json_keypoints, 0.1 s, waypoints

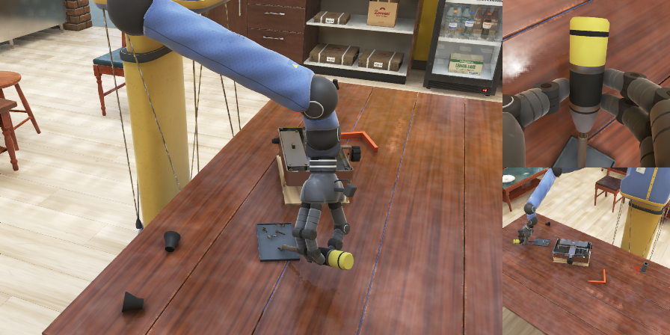R 729 -784 72, 17 -44 -88, -56 -78 28, 31, tips 0 -28 176, 15 26 178, -15 26 177. Base. Camera 869 -1639 757, -30 82 -48, 94 35 1
{"arm": {"points": [708.3, -731.2, 177.8, 743.3, -764.5, 65.0, 714.8, -804.2, 79.4], "thumb": [0.0, -27.7, 176.3], "index": [15.2, 25.7, 177.6], "middle": [-15.2, 25.7, 177.5]}, "base": [0.0, 0.0, 0.000]}

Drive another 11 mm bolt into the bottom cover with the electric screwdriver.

{"arm": {"points": [708.4, -731.5, 172.1, 739.8, -770.3, 61.4, 718.9, -799.4, 71.9], "thumb": [0.0, -7.6, 168.3], "index": [15.2, 11.5, 173.5], "middle": [-15.2, 10.0, 172.7]}}
